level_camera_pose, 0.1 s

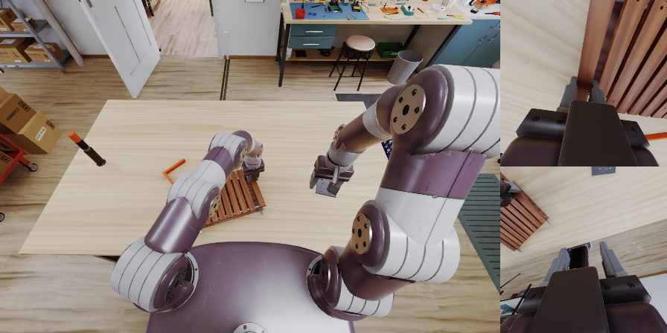R 235 600 327, -1 100 0, 99 0 -16, 60. L 11 878 515, -1 100 -1, -95 -1 -31, 26. Base. Camera 1701, 0 83 55, 100 0 0
R559650332499600500599500484060 L503719379499600499405499469026 B500500500

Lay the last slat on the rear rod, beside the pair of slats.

L502722379499600498405499469021
